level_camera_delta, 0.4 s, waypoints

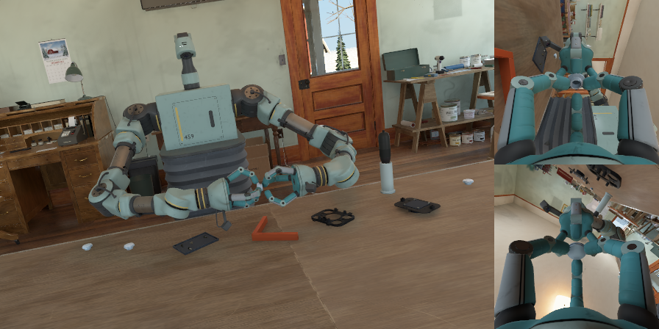R -17 347 1089, 99 0 14, -14 -1 99, 25, tips 0 -20 132, 18 11 132, -18 11 131. L -7 346 1090, -99 0 -13, 7 -87 -50, 23, tips 0 19 132, 17 -10 133, -17 -9 132. Base. Camera 1247, -4 24 97, 99 15 0

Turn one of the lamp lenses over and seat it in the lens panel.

R500500500500500500485t500503499i495498497m504499498 L491500500500500500501t500500500m500500500 B500500500
